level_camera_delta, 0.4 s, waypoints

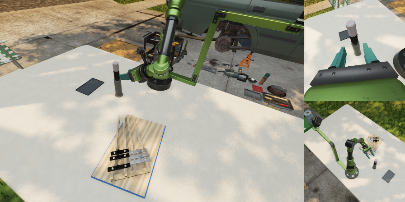R -93 383 577, -70 51 51, 59 0 81, 52. Camera 562, 6 69 72, 100 -8 0

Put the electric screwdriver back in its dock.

R501499499501500501500
